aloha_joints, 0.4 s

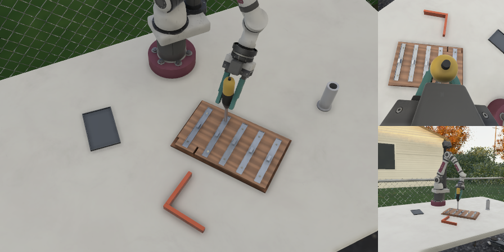R joints -27 18 129 -66 49 112, 342 27 145, 31 -45 -84, -81 -58 1, 32. Camera 942 -367 1071, -51 23 -83, 42 91 0
[-0.472, 0.313, 2.248, -1.157, 0.862, 1.953, 0.40]

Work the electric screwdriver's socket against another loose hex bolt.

[-0.560, 0.333, 2.272, -1.260, 0.927, 2.098, 0.00]
